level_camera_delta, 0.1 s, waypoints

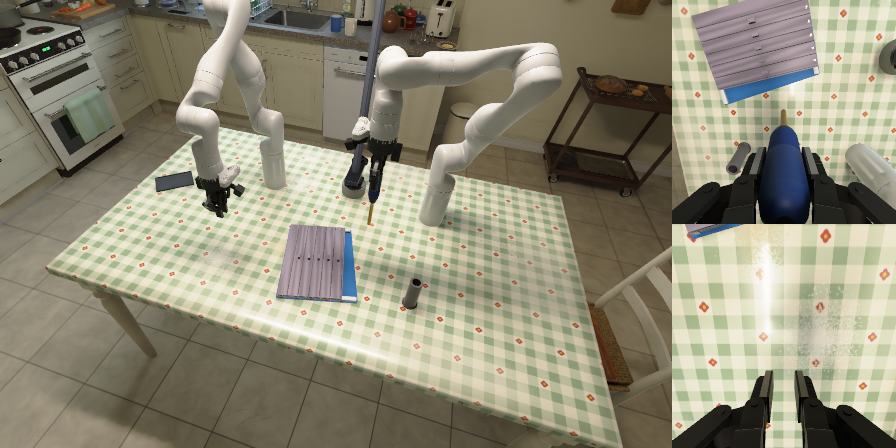R -339 774 820, 0 100 0, -29 0 -96, 20. L 136 604 780, -1 100 0, 28 0 96, 33. Camera 1705, 3 71 70, 100 -4 0

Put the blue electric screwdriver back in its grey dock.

R500500500500500500500 L544481438500499499468
